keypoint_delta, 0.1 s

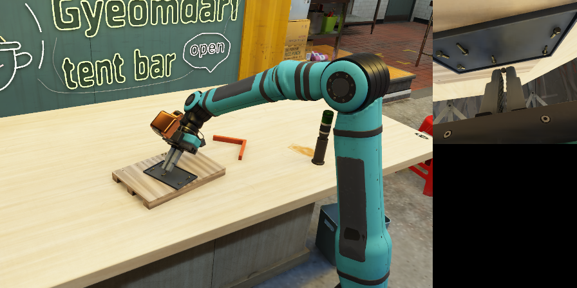R -108 661 1063, -40 68 -61, 84 0 -55, 6. Base. Camera 725, 3 47 88, 100 -7 0

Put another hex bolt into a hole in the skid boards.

R468461497538551557526551562 B500500500
